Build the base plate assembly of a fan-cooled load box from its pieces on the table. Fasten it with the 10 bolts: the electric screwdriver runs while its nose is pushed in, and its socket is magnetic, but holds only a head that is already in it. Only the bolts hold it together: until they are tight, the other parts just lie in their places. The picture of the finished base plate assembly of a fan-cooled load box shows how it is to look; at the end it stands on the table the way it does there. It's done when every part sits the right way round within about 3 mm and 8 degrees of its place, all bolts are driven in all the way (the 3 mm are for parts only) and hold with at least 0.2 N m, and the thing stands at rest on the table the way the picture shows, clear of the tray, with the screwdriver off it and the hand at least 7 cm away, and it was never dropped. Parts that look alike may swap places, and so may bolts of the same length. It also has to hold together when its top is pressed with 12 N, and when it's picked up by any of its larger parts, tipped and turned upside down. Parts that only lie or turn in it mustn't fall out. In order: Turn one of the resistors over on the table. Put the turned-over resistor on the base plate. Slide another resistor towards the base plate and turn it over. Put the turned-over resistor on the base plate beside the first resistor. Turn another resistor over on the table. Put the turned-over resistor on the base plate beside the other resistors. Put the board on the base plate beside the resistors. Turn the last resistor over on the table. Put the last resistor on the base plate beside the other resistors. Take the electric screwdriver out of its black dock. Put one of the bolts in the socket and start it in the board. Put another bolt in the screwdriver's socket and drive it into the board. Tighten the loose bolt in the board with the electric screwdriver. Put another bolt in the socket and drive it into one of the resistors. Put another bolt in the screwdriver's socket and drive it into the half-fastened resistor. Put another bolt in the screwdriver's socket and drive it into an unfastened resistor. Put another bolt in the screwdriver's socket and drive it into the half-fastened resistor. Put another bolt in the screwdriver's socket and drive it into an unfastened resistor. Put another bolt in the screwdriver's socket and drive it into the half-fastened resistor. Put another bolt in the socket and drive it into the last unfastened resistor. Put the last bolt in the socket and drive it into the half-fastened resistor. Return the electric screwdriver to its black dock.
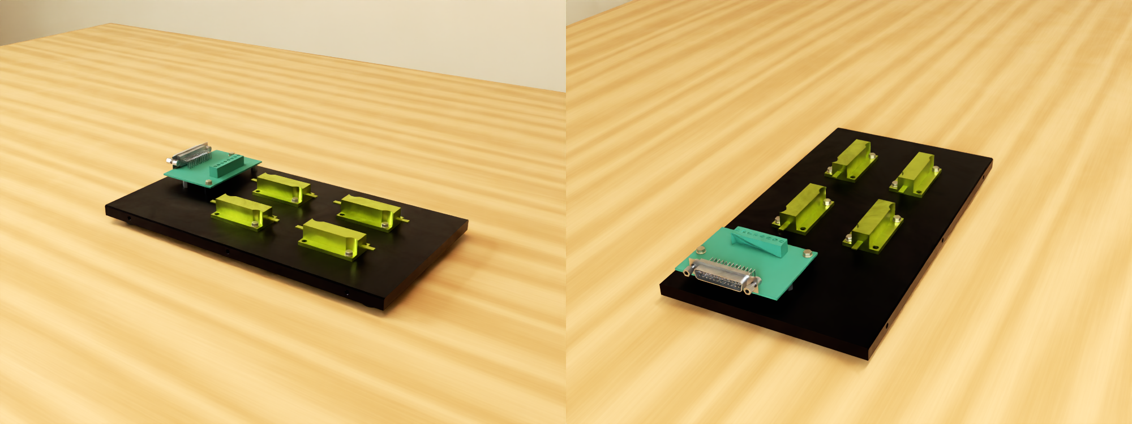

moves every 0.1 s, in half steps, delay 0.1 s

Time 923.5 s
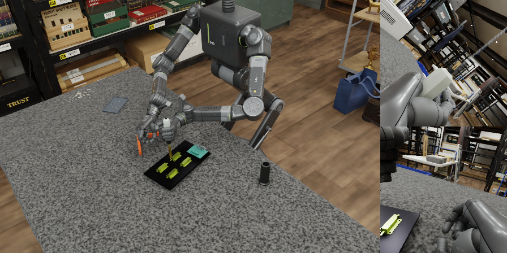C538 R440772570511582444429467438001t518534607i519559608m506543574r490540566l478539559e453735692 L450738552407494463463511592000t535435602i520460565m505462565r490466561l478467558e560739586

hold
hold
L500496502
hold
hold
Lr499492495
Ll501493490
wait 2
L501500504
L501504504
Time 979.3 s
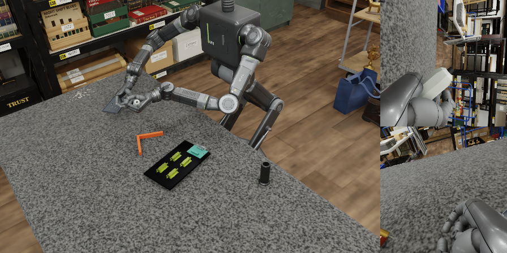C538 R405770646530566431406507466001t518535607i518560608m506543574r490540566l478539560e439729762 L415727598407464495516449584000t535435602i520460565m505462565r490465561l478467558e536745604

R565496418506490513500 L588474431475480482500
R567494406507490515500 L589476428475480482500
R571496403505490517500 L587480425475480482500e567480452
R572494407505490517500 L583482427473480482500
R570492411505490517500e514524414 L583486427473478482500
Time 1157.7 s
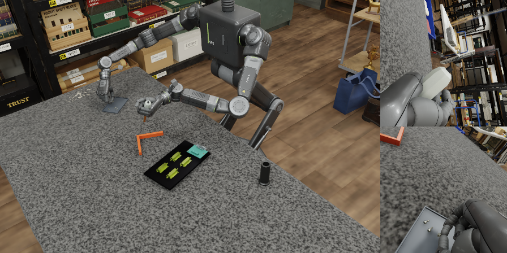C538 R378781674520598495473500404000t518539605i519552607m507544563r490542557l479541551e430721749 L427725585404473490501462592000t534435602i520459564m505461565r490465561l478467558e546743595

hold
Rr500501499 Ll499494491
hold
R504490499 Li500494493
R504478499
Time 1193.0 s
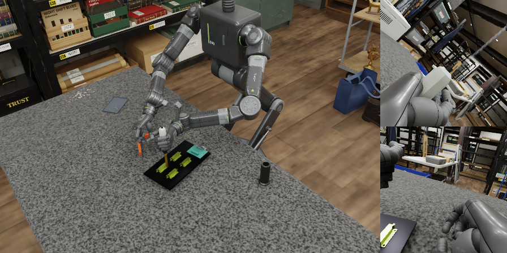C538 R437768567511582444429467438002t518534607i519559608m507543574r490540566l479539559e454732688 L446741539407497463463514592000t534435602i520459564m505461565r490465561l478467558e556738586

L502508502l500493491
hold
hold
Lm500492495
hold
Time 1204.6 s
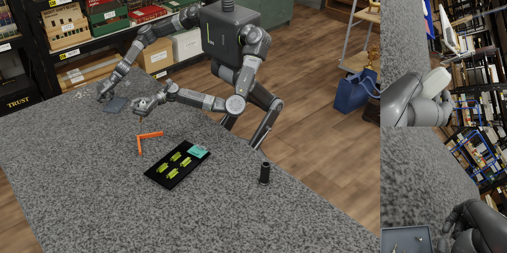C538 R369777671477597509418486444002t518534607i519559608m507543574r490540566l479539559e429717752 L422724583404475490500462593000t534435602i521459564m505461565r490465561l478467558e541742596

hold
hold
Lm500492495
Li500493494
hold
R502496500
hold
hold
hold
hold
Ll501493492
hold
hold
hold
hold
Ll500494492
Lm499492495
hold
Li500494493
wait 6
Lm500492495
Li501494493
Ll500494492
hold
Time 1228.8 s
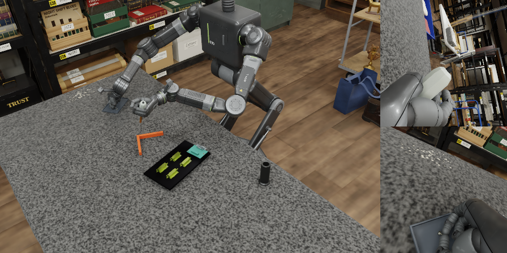C538 R376789672481598492457499590000t518540603i520554605m506543570r490540563l479539557e431723722 L422724583404475490500462593000t534435602i520459564m505461565r490465560l478467558e541742596

R505500503t501509496m500500497r500500497l501501498
R505496503i502491496m500500497r500500497l500500498 Ll501493491
R505492503t501509495m500500497l500500498
R503486504m500500497r500501497l500500498 Lr499492495
R502480502t501511494i502489494l500501498
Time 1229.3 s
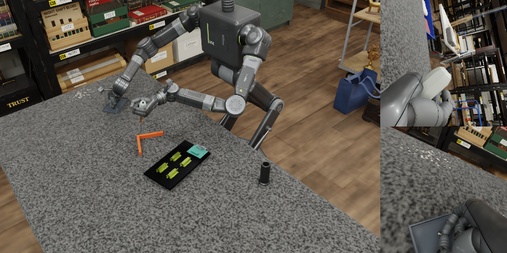C538 R376789673481598492457499590000t518541604i519554606m507544566r491540559l479540553e431723722 L422724583404475490500462593000t534435602i521459564m505461565r490465560l478467558e541742596

R504476499m500501498
R502474500t502512494r499501499l500501499
R500472500m500501499 Ll500494492
R500470500r499501499
R502470500r500502499 Li500494493
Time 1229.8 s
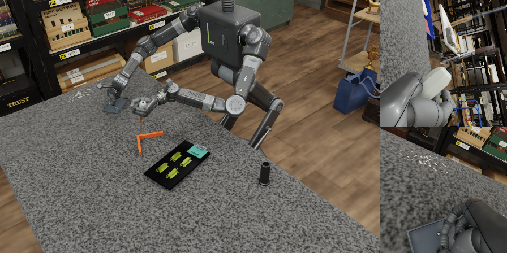C538 R376783673481598492457499590000t518541605i520553607m506545563r490542557l478542551e430722724 L422724583404475490500462593000t534435602i521459564m505461565r490465561l478467558e541742596

R504480501
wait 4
R502496500
Ll500494492
hold
hold
Lr500492494
R502494500e496492499
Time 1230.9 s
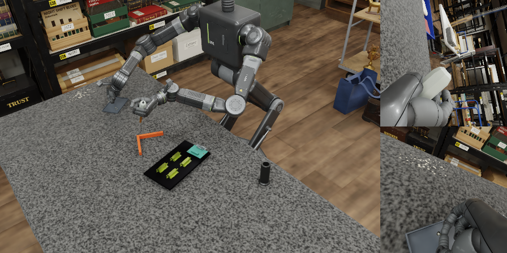C538 R376780673481598492457499590000t518541605i520553607m506545563r490543556l478542551e429720725 L422724583404475490500462593000t534435602i520459564m505461565r490465561l478467558e541742596

R504484499
R506476497496494501500
R511478494490484502500 Lr499492494
R517486493486474502500
R523494490482468503500
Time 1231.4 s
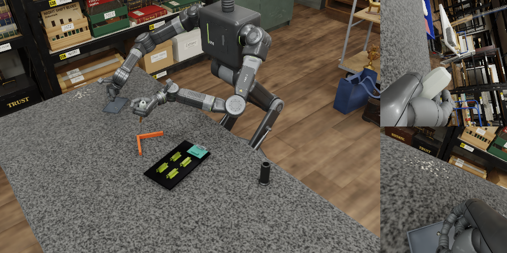C538 R378777672481597486451503587000t518541605i520553607m506545563r490543556l478542551e428719728 L422724583404475490500462593000t534435602i520459564m505461565r491465560l478467558e541742596

R522496488480466501500
R524496486480464501500 Lr498492495
R524496484480462501500
R524498484480464501500
R522498484480464499500e504490550
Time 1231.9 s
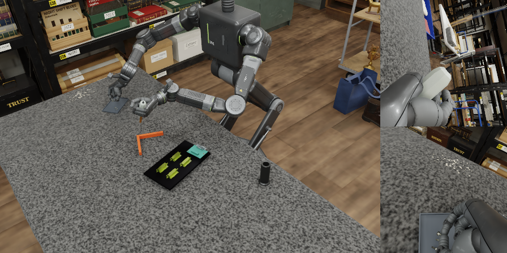C538 R383776667487593465427515567000t518541605i520553607m506545563r490543556l478542551e428719742 L422724583404475490500462593000t534435602i520459564m505461565r490465561l478467558e541742596

R522496484479464497500
R522496484479464497500
R522496484479464497500
R522496484481464495500
R522494484481464493500 Lr499492494
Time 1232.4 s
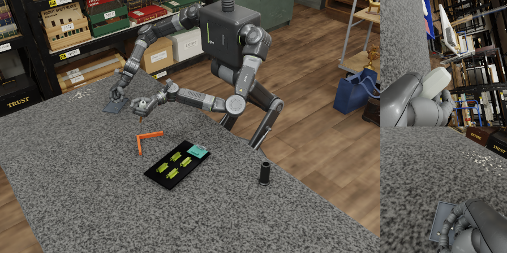C538 R389776663503585448411526537000t518541605i520553607m506545563r490543556l478542551e430717753 L422724583404475490500462593000t534435602i520459564m505461565r490465561l478467558e541742596

R522496484481464493500
R519496483482464491500
R517496483482464491500 Ll500493492
R517494481482462489500
R517496483484464489500 L500498502
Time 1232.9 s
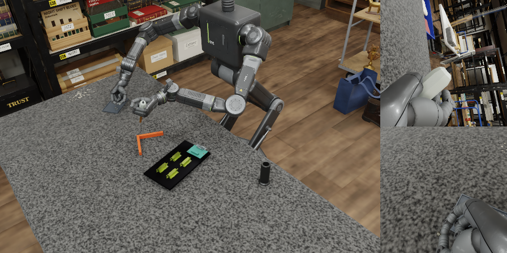C538 R394775658527575440407536503000t518541605i520553607m506545563r490543556l478542551e431716760 L422724583404475490500462593000t534435602i520459564m505461565r490465561l478467558e541742596

R519494483486464488500 L496500511504502501500
R521496480486464488500 L486504525509506505500
R519498481486464486500 L472510541514510510500
R517498481487464484500 L459514558521514515500
R519498481487464484500 L449518571525518516500e461512543
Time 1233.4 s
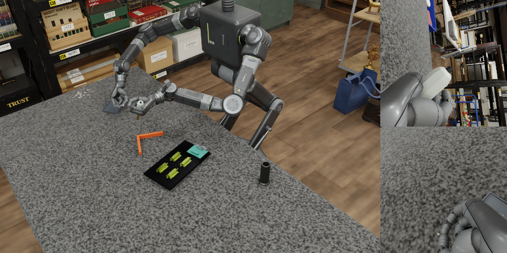C538 R400774653554563444416545469000t518541605i520553607m506545563r490543556l478542551e430716757 L417725589405471493507456590000t534435602i520459564m505461565r490465561l478467558e539743599

R519496479487464486500 L447518580525520516500
R519496479487466486500 L447522582525518516500
R517494481490470488500 L454524577522516512500
R516496485492480491500 L469524558e472504541
R511494490495488495500e498500474 L485520541504504501500
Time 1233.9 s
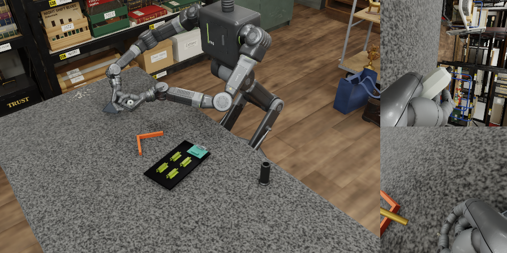C538 R404774649576549457435550443000t518541605i520553607m506545563r490543556l478542551e430722747 L404731608409458500527442577000t534435602i520459564m505461565r490465561l478467558e529746613

R507496495498494498500 L494514525
L498508514r500492495
L501502506
hold
hold
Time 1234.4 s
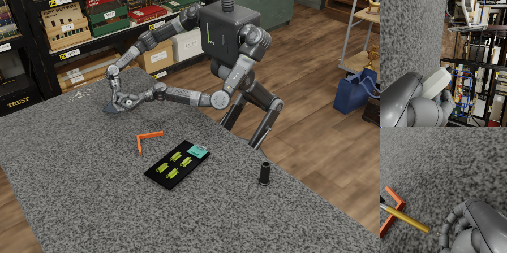C538 R405774648578548459438550440000t518541605i520553607m506545563r490543556l478542551e430722743 L402734613409458500527441576000t534435602i520459564m505461565r491465561l478467558e526747617

L504496499500500500500r499492494
Li500493494l500494491
hold
Rt503512492
Lr498492494
hold
hold
hold
hold
hold
Lr499492495
Li501494493
hold
hold
hold
hold
hold
Ll501493492
hold
hold
hold
hold
Ll500494492
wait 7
Li500493494
Lr500492494
Ll500494492
hold
hold
Lr499492494
hold
Li500494493
Lr498492494
hold
hold
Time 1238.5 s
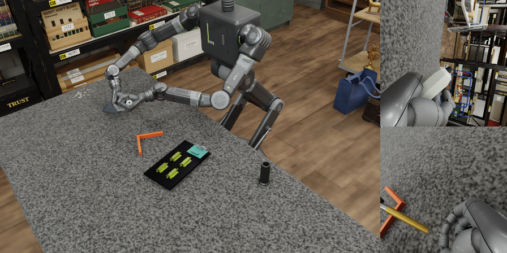C538 R405774648578548459438550440000t518541605i520553607m506545563r490543556l478542551e430722744 L402734613409458500528441576000t534435602i520459564m505461565r490465560l478467558e527747617

hold
R502496500501502504500
R502496500499506508500
R504494499496512515500
R506494501493518521500 Lr499492495
R506492501492522528500
R508492501491524530500
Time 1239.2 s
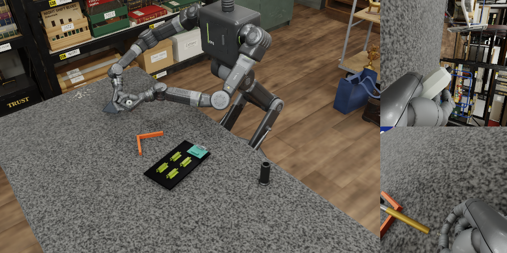C538 R405773648570554453429543444000t518541605i520553607m506545563r490543556l478542551e431721750 L402734613409458500528441576000t534435602i520459564m505461565r490465560l478467558e527747617

R508492497491524530500
R508492497491526530500
R508492497491524528500
R510492496490520526500 Li501494493
R508494497493516521500
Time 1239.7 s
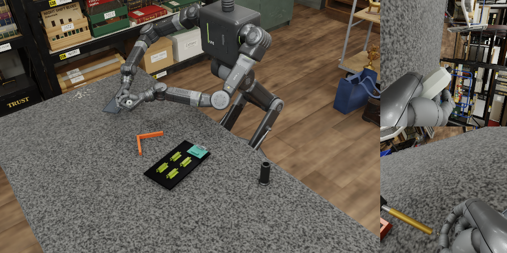C538 R405773647543564436411518459000t518541605i520553607m506545563r490543556l478542551e432719760 L402734613409458500528441576000t534435602i520459564m505461565r490465561l478467558e527747617

R504494499496512515500
hold
R500496500498502502500
hold
hold
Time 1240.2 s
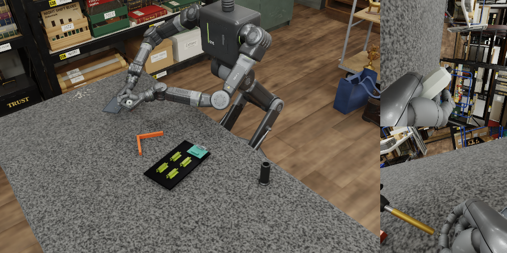C538 R405772647530566431406507466000t518541605i520553607m506545563r490543556l478542551e436724762 L402734613409458500528441576000t534435602i521459564m505461565r490465561l478467558e527747617

Li500493494
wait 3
R504498499
Lr500492494
hold
R502496502
Rt503512492 Lm499491496
Lr499492494
Ll500493492
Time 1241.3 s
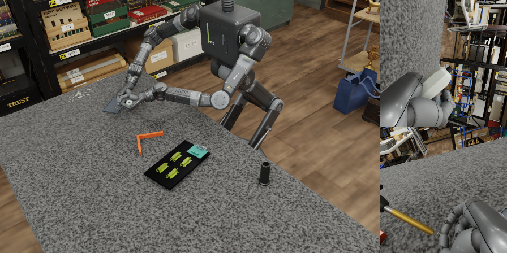C538 R405772647530565430406507466000t519541605i520553607m506545563r490543556l478542551e436724763 L402734613409458500528441576000t534435602i520459564m505461565r491465561l478467558e527747617

Li501494493
Lm500492495r498492494
hold
hold
hold
Lm500492495
hold
Ll500494491
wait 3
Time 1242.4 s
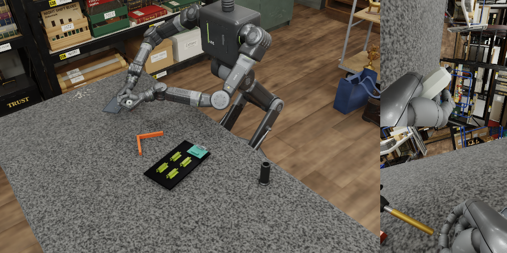C538 R405772647530565430406507466000t519541605i520553607m506545563r490543556l478542551e436724763 L402734613409458500528441576000t534435602i521459564m505461565r490465560l478467558e527747617

Li500493493
hold
hold
Lr499492495
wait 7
Lm499492494
Ll501493492
Lr500492494
Lm500492495
hold
hold
Ll500494492
Lr499492495
R504498497
R505498493 Lr498492495
R509498490
R509494490
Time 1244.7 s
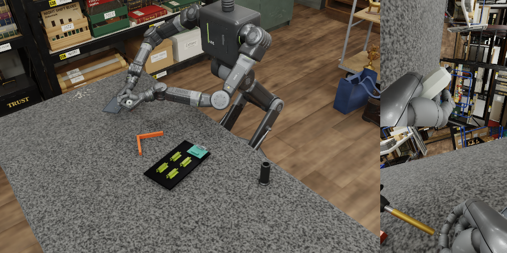C538 R405772646530565430406507466000t519541605i520553607m506545563r490543556l478542551e436725762 L402734613409458500528441576000t534435602i520459564m505461565r491465561l478467558e527747617

R509492490
R509492490
R509492490
R508490488500500500500
R508488487 L501498504l500494492
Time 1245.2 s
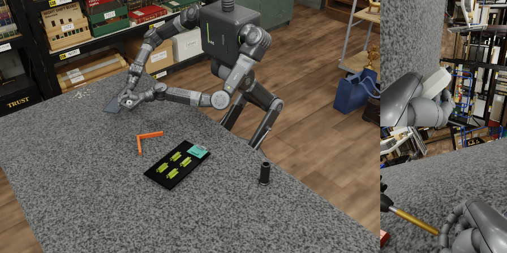C538 R406771644530566431406507466000t519541605i520553607m506545563r490543556l478542551e437726761 L403734613409458501527442576000t534435602i520459564m505461565r490465561l478467558e527747617

R508488487 Lr499492494
R506488489 Lm500491495
R506486489
R506486489
R506488489
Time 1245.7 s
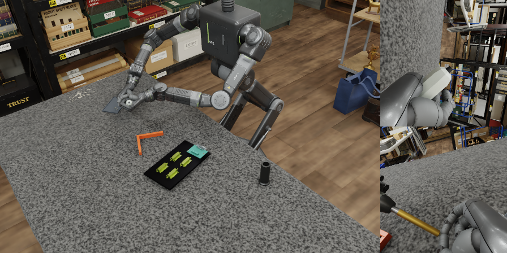C538 R407771643530566431406507467000t518541605i520553607m506545563r490543556l478542551e436726760 L402734613409459501527442577000t534435602i520459564m506461565r490465561l478467558e527746616

hold
hold
hold
R505494495
R504496499
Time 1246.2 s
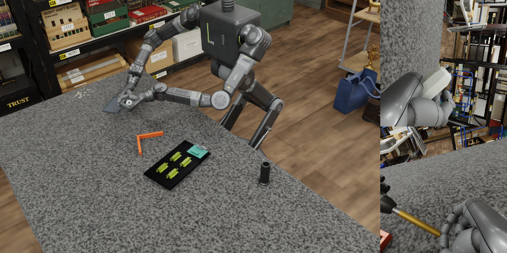C538 R407770643529566431406507467000t518541606i520553607m506545563r490543556l478542551e436726759 L402734612409459502527442577000t534435602i520459564m506461565r490465561l478467558e527746616

R502496502
R502496502
R502496502
R502496500
R502496500 Li500493494
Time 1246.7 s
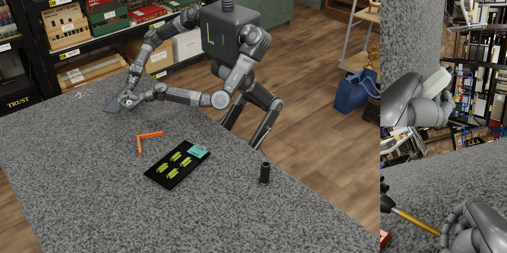C538 R407771644530566431406507466000t518541605i520553607m506545563r490543556l478542551e436726760 L402734613409459501528442577000t534435602i520459564m506461565r490465561l478467558e527746617

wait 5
Li501494493r499492495
hold
hold
hold
Lm499492495
hold
hold
hold
hold
Lr499492494
hold
Ll500493492
hold
hold
Rt503508495i501493496 Lm500492495
Rt501502499i500498499
Rt500499500i500501500
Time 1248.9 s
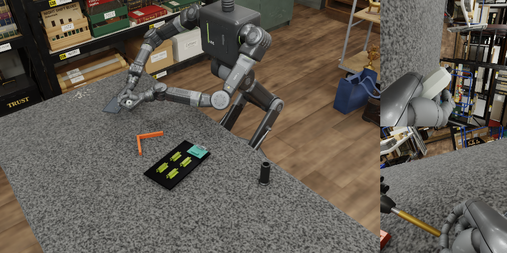C538 R407771644530566431406507466000t518541606i520553607m506545563r490543556l478542551e436726760 L402734613409458501528442576000t534435602i521459564m505461565r491465561l478467558e527746617

Rt500498500i500502500 Li500493493
Rt500497500i500503500
Rt500497500i500503500
Rt500497500i499504501
Ri499504501
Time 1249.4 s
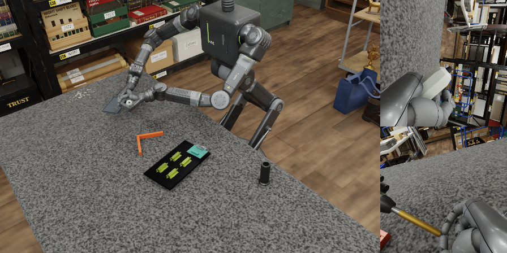C538 R407771644530566431406507466000t518538606i520555607m506545563r490543556l478542551e436726760 L402734613409458501528442576000t534435602i520459564m505461565r491465561l478467558e527746617

hold
Ri500501500
Ri500499500
Ri500499500m500499504r500499502l500498502
L504494497
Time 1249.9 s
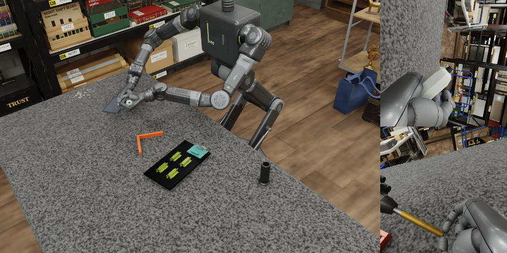C538 R407771643530566431406507466001t518536606i519559608m506545563r490543556l478542551e436726760 L402734613409458501528441576000t534435602i520459564m505461565r491465561l478467558e526747617

L505488491
Rr500500502l500500501 L509482480500498498500l500494491
Rt499499501m500500503r500500503l501500502 L519476458493494495500
R503496495500500502500i499501500m500500505r500500504 L532472438487490492500
R506496485501498504500m500500506r500500504l500500502 L545470419482486487500e531488440
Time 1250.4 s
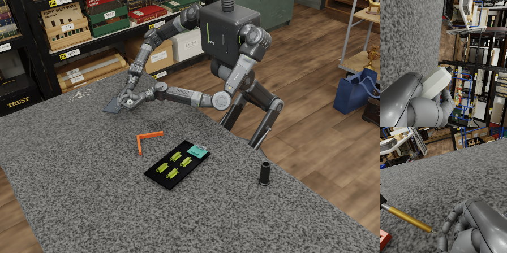C538 R407771644530566431406507466000t518536606i519558608m506544568r490542560l478540554e436726760 L405731608408460499524443579000t534435602i520459564m505461565r491465561l478467558e528746615

R510494466503496506500t500499500r500500502l500500502e491504471 L552470414477482484500
R512490441504494510500r500500502 L550472411475480482500
R517486418505490515500m500500501r500500502l500500502 L546474409472480480500
R520486401507488517500m500500501 L544476410472480480500
R525488394507488519500r500499501l500500502 L544480411475480482500e527478453
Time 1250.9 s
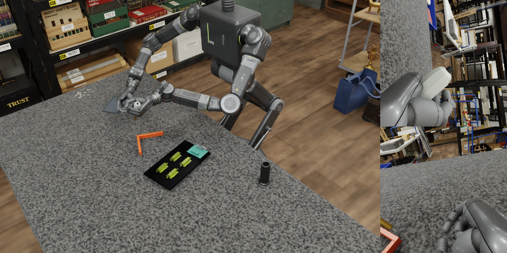C538 R409769630528570434408500461001t518535606i518559608m507544573r490542564l478540557e435728751 L416726585404473492503460591000t534435602i520459564m505461565r491465560l478467558e536743601

R530492391506488521500r500498502l501499502 L542482412475480482500
R534494389504486522500e504506394 L542482412473480482500
R534490389504486522500 L538484414473480482500
R532488389504488522500 L535490417475480482500
R531492393503488520500 L534494415474480480500
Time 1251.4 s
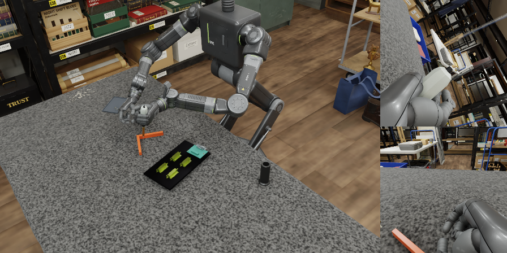C538 R416768602523577441414486450002t517535606i518559608m507544574r490540566l479539559e435731725 L426723563403485480483483597000t534435602i520459564m505461565r491465560l478467558e543737591

R530492391501488520500 L536498411474480480500m500492495e514476473
R528494390500488522500 L534504411472478480500
R526496390500488522500 L529512420475480482500
R524498399499488518500e546466389 L520530440481484485500
R520496414499490516500 L513540457486490490500
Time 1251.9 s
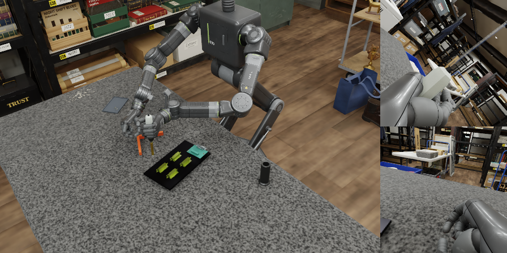C538 R423768574515581444424473441002t517535606i518559608m507544574r490540566l479539559e443727697 L434726540406494466465509593000t534435602i520459564m506461565r491465560l478467558e546732585

R515494443498494512500e535466429 L505542481493496495500r498492495l500493492
R511492468499496508500 L501536496
R502494489 L501524506
R502496500 L501512506
L501504504500498498500
